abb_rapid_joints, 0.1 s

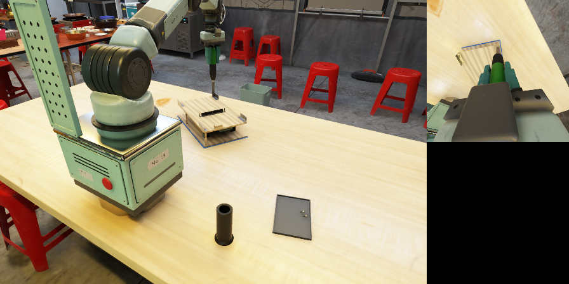R joints -8 61 14 48 -13 72 -39, 638 120 237, 0 0 -100, 85 -53 0, 30. Camera -430 -567 579, 72 46 -51, 54 -84 -1
MoveAbsJ [-8.0,60.9,13.7,48.2,-12.7,72.0,-39.1], vmax, fine, tool0;
g_MoveTo 30.3;

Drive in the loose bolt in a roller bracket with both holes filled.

MoveAbsJ [-8.0,61.0,13.6,48.8,-12.8,71.2,-39.1], vmax, fine, tool0;
g_MoveTo 0.0;
